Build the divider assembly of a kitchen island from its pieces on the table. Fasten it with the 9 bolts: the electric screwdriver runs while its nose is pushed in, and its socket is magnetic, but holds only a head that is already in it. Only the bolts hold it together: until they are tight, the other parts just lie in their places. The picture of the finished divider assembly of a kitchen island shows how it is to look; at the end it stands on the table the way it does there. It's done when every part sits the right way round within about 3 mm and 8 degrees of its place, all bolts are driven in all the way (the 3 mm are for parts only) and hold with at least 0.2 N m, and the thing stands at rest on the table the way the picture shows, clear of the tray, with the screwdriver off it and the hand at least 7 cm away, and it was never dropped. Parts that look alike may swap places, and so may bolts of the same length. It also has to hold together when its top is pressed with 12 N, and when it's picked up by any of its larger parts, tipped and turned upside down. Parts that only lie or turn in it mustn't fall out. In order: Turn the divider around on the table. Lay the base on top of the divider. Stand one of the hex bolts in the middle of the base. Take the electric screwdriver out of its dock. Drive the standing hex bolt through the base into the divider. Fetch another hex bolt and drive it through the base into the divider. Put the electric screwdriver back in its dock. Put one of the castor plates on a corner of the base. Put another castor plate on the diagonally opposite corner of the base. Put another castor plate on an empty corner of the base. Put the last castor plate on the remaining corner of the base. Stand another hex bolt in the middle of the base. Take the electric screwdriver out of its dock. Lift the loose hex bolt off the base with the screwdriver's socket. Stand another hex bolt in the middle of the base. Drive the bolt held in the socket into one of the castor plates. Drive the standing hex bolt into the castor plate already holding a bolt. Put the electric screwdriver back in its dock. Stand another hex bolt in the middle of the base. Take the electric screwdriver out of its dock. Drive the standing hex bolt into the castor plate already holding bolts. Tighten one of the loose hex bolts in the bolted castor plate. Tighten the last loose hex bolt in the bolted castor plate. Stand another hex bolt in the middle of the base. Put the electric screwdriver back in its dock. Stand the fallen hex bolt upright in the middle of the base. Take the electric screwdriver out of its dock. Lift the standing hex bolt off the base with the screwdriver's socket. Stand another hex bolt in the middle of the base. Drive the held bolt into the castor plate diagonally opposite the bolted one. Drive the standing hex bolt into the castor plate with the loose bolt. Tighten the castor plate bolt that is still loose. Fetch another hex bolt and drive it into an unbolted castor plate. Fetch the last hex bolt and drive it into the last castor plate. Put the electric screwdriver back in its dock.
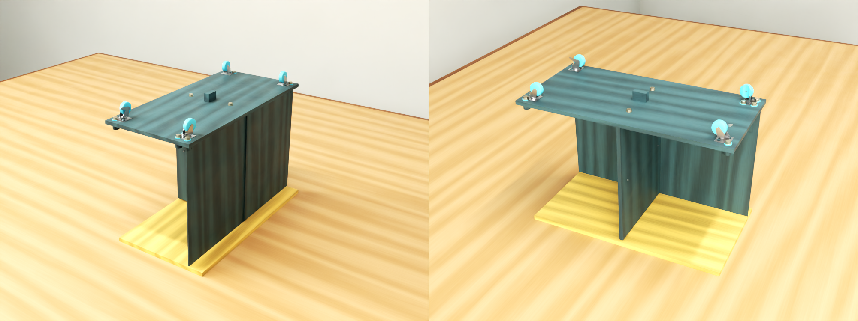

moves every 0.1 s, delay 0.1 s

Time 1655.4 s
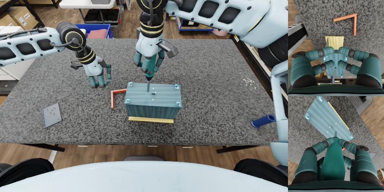C558 R504574328504600499429502429007t522489628i519512629m481504626r481492627e577533302 L456606334522597499507499600008t519512609i519488609m481488610r481512610e389539282 E500558

R529504508500500499500
R522503506
R514502503
hold
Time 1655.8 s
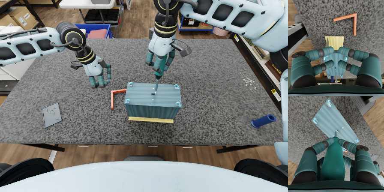C558 R513576331504600499429502429007t522489628i519512629m481504626r481492627e583535300 L456606334522598499507499600008t519512609i519488609m481488610r481512610e389539282 E500558

hold
hold
hold
hold
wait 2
